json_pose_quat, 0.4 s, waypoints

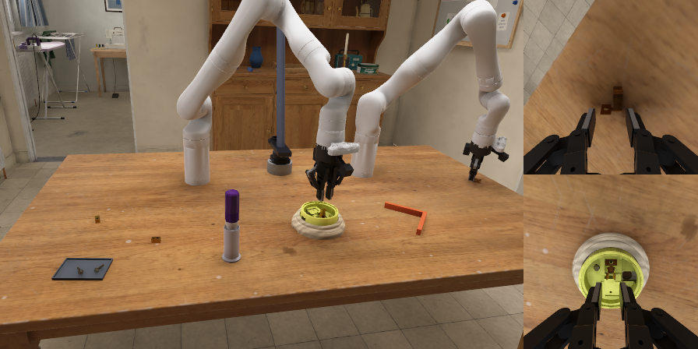R 446 18 121, 0 2 -100, 24 -97 -2, 22. L 177 753 36, -19 17 -97, 69 -67 -26, 38. Camera 1357 -371 578, -90 20 -39, 20 98 4
{"right": {"position": [0.446, 0.018, 0.121], "rotation": [0.008, -0.992, -0.123, -0.001], "gripper": 0.022}, "left": {"position": [0.177, 0.753, 0.036], "rotation": [0.116, -0.913, -0.387, 0.056], "gripper": 0.038}}

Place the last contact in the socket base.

{"left": {"position": [0.176, 0.753, 0.033], "rotation": [0.117, -0.913, -0.386, 0.055]}}
